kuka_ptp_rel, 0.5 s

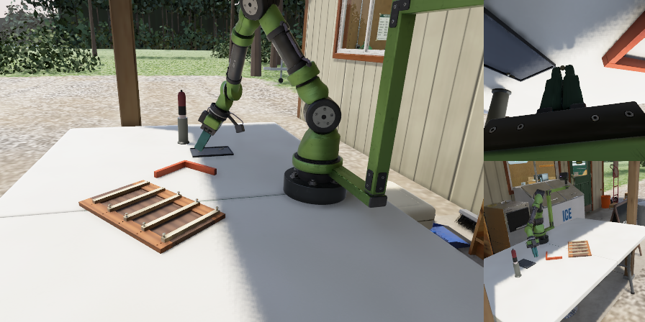R joints 18 29 -44 127 78 38 -120, 278 -315 51, 44 -21 -87, 37 93 -4, 6. Camera 393 787 382, -22 -92 -33, -97 22 2

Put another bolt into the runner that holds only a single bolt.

PTP_REL {A1 -14.07, A2 2.24, A3 0.21, A4 -10.53, A5 -41.43, A6 11.18, A7 8.65}
GRIP(0.0)
